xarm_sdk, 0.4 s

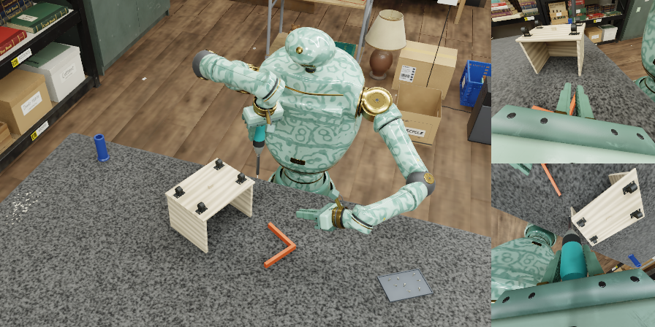R 455 -77 1146, -19 -17 -97, 68 -73 0, 37. L 508 97 910, -17 -91 -38, -91 29 -30, 10. Base. Camera 1602 268 2087, -71 -24 -66, -33 94 2
right.set_servo_cartesian([454.9, -76.8, 1146.4, -179.9, 14.6, 42.7])
right.set_gripper_position(286)
left.set_servo_cartesian([508.2, 96.7, 909.7, -142.1, -60.9, -142.1])
left.set_gripper_position(81)
base.move(0.0, 0.0, 0.0)

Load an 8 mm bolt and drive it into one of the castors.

right.set_servo_cartesian([439.6, -111.6, 1131.5, -180.0, 15.0, 59.0])
right.set_gripper_position(0)
left.set_servo_cartesian([525.5, 190.8, 878.2, -143.5, -31.2, -156.1])
base.move(0.2, 0.2, 0.0)
